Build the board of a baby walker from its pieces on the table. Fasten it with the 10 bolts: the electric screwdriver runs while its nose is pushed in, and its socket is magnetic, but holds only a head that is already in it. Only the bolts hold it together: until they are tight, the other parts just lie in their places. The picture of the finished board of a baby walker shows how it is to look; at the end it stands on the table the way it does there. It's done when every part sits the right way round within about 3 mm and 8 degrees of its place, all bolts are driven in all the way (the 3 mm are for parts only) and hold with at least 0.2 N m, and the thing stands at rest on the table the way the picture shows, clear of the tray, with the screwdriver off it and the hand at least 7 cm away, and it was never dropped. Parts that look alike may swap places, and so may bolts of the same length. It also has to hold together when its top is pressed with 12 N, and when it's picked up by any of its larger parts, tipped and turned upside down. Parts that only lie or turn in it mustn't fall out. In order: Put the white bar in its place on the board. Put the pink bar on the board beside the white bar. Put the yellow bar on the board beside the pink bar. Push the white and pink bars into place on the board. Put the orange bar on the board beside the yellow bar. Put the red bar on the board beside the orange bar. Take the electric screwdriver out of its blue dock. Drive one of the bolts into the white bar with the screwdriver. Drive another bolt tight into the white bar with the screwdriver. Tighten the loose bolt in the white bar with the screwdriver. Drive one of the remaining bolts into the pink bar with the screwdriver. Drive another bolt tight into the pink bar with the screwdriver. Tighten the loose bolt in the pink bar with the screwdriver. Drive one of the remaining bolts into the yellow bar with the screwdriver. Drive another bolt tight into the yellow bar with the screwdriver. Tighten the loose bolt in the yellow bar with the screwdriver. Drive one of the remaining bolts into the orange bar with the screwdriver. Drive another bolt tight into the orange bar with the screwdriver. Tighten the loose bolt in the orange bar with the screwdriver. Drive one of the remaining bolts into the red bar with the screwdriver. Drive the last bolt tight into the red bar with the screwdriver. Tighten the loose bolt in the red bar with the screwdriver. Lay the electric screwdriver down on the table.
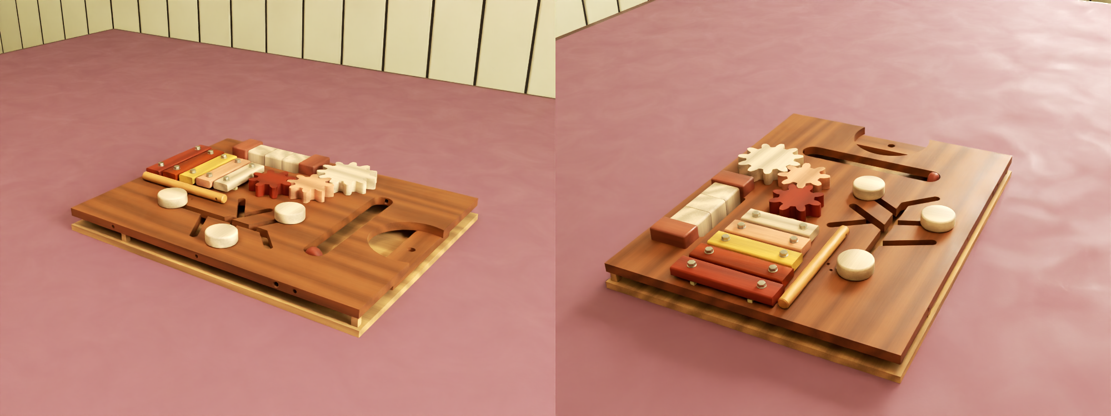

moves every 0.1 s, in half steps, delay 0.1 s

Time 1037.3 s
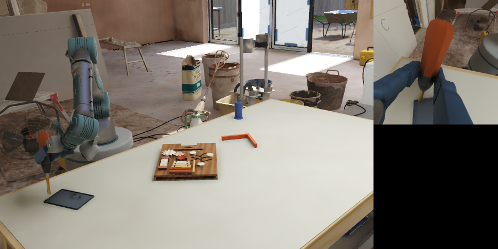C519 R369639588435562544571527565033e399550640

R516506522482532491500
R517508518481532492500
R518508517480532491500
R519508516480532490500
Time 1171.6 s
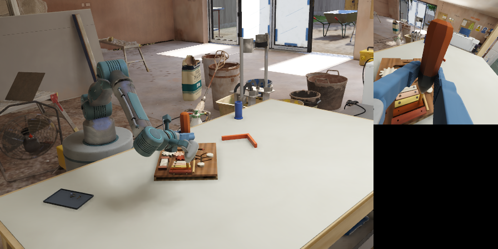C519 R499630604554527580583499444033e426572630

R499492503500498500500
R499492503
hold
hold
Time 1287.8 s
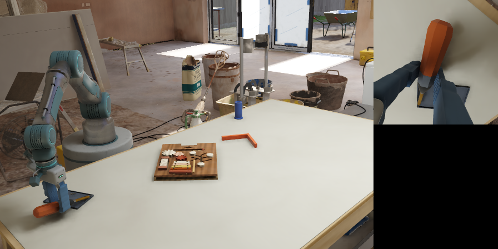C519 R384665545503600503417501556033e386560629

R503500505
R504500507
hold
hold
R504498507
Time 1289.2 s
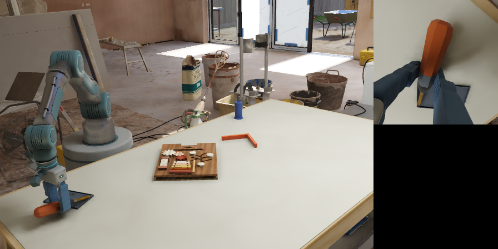C519 R384665545503600504417500556033e386560629

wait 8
R501488502
R499478503494502502500
R498464504489502505500
R496456505488502508500
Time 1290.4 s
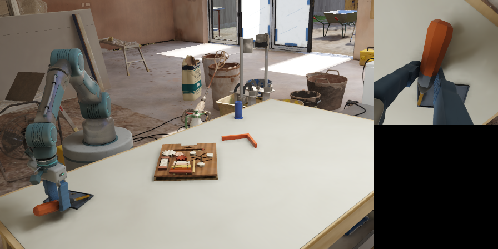C519 R384662545501600500418501557033e386557632

R499454506487500509500
R499458503487500509500
R501470504492500506500
R499484503
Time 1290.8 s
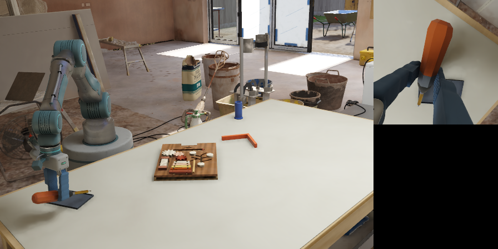C519 R384655546495600492418500557033e388551638

hold
hold
hold
hold
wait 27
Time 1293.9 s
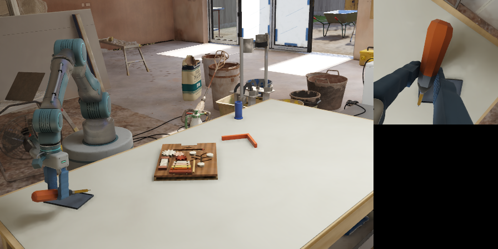C519 R384655546495600492418500557033e388551638

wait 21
R501490504498500501500
R505468507493500505500
R514444513490502510500
R536426524485506513500
R557424533481508518500
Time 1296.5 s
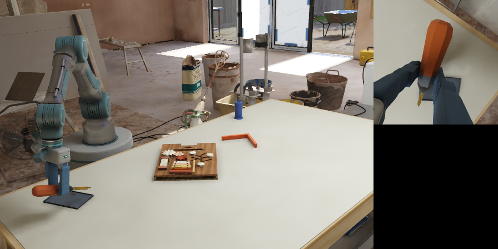C519 R386648547490599487418499558033e391545645

R575432539480508520500
R583446543480506520500
R585456543480506520500
R586462546479508519500
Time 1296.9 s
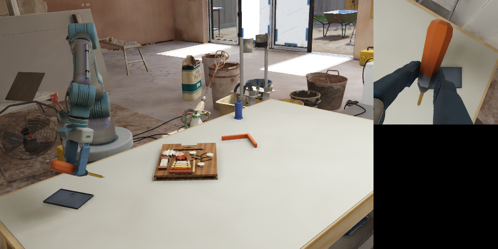C519 R402635555474593473422496563033e401536659

R589468548480508519500
R591470548479508521500
R593474548480508520500
R594474550479506519500
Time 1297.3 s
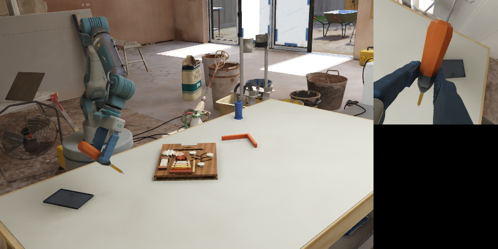C519 R421629565458582461427495568033e411535667

R593476550480506519500
R592478550480508519500
R594480550480508520500
R594480550480508520500
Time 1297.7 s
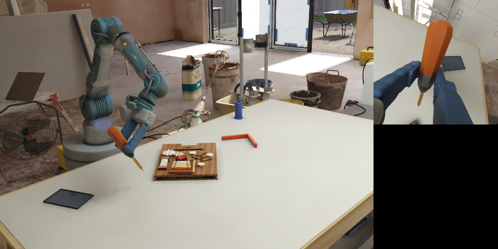C519 R439625574446570453431495572033e420536670

R595484552481508520500
R593486550480508519500
R593488549480506520500
R593490546480506520500
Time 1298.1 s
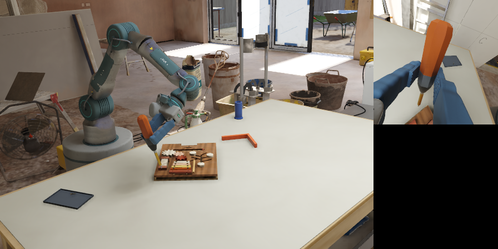C519 R462622586433551447437496577033e441546671

R593492545480508520500
R590494545482508519500
R573504540482506516500
R553514530486504512500
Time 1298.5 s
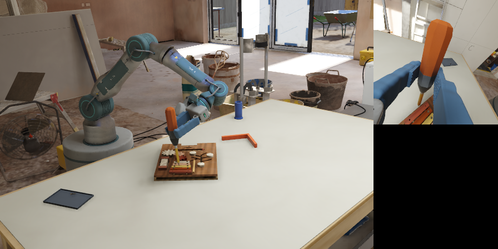C519 R480621595424535445441498580033e454556672

R525514513492502507500
R505508503
R493502500
R496502499
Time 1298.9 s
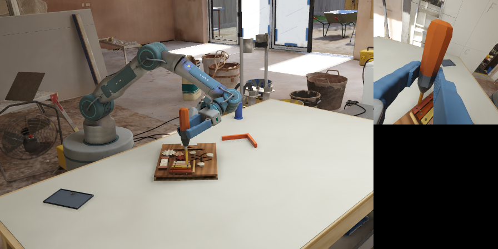C519 R488624599421527444442500582033e462564672

R497502500
R497502500
R497500500
R497500500
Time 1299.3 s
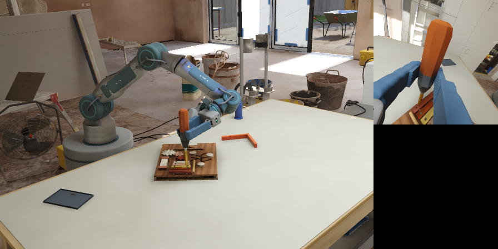C519 R488625599421527444442500582033e462564672

hold
R497498500
hold
hold
hold
